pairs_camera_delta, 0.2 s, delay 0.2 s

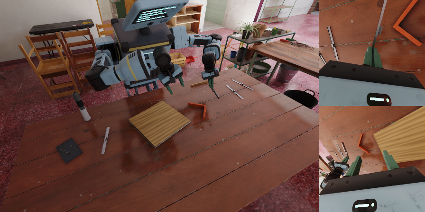R 92 -95 809, 40 57 72, -82 57 0, 62. L 384 -149 1119, 27 80 53, -96 25 13, 3. Base. Camera 766, -3 -75 -66

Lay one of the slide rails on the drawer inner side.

R: position x=+15 y=+17 z=+11 rotation rx=+6.7 ry=+9.9 rz=-11.6 grip=-17 | L: position x=-78 y=+9 z=-57 rotation rx=-3.5 ry=-14.4 rz=+8.7 grip=-3 | base forward=+0 left=+0 turn_left=+0.0
